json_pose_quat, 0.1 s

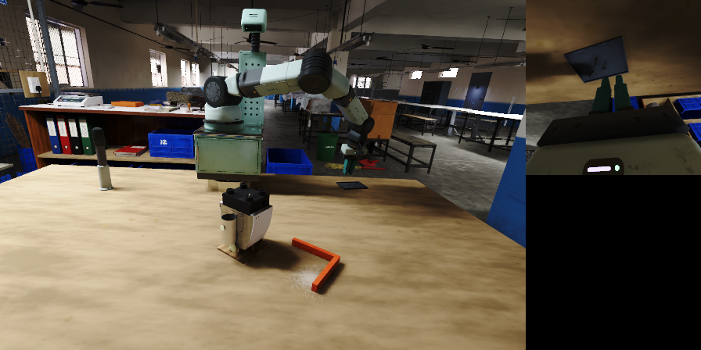R -42 511 69, -25 -2 -97, 11 -99 -1, 11. Camera 1076 125 413, -95 1 -32, 0 100 4
{"arm": {"position": [-0.042, 0.511, 0.069], "rotation": [0.004, 0.990, 0.054, -0.128], "gripper": 0.011}}

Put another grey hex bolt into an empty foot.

{"arm": {"position": [-0.047, 0.518, 0.069], "rotation": [-0.003, 0.989, -0.025, -0.148], "gripper": 0.013}}
